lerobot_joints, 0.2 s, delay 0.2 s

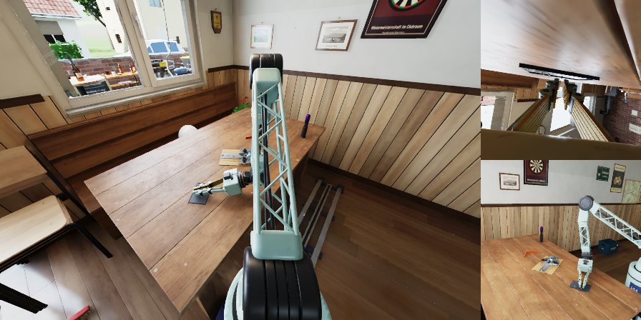R joints 58 57 136 89 72 -13, 558 -235 792, 76 58 -29, -61 80 -1, 12. Torso joints 12. Base. Head -56 37. Camera 29 138 1456, 45 -67 -60, -83 -56 0
{"j1.pos": 57.9, "j2.pos": 56.6, "j3.pos": 136.1, "j4.pos": 88.7, "j5.pos": 72.3, "j6.pos": -13.5, "grip.pos": 7, "t1.pos": 11.7, "forward.pos": 0.0, "left.pos": 0.0, "turn_left.pos": 0.0, "pan.pos": -56.2, "tilt.pos": 36.7}

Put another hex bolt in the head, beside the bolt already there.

{"j1.pos": 57.8, "j2.pos": 57.5, "j3.pos": 135.8, "j4.pos": 89.0, "j5.pos": 72.3, "j6.pos": -14.0, "grip.pos": 7, "t1.pos": 11.7, "forward.pos": 0.0, "left.pos": -0.1, "turn_left.pos": 0.0, "pan.pos": -56.1, "tilt.pos": 36.7}
